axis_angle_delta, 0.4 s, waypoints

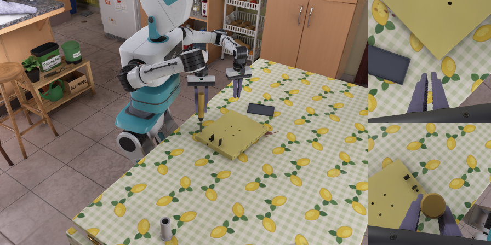R 305 -51 185, 15 -37 -92, -92 -38 0, 31. L 402 258 105, 0 0 -100, -83 -56 0, 9. Base. Camera 769 -1335 1153, -32 73 -61, 92 39 -2

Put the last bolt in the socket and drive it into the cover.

right position: 0.2 0.0 -0.1; rotation: 0.20 0.45 0.87 0.5; gripper: 0.0
left position: -0.1 0.0 0.0; rotation: -1.00 -0.08 -0.06 0.5; gripper: 1.0
base: 0.0 0.0 0.0
